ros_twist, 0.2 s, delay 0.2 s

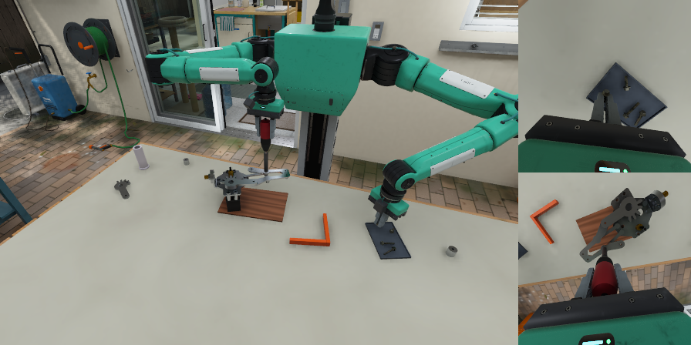R 402 -99 1043, 0 0 -100, 0 -100 0, 37. L 437 325 795, -1 -4 -100, 62 78 -4, 5. Base. Camera 1177 195 1510, -73 -31 -61, -37 93 -3

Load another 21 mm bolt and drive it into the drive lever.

right_twist: {linear: {x: 0.001, y: -0.004, z: 0.032}, angular: {x: 0.00, y: 0.00, z: 0.00}}
right_gripper: {position: 0.000}
left_twist: {linear: {x: 0.028, y: -0.146, z: 0.067}, angular: {x: -0.52, y: 0.37, z: 0.83}}
left_gripper: {position: 0.000}
cmd_vel: {linear: {x: 0.000, y: 0.000}, angular: {z: 0.00}}
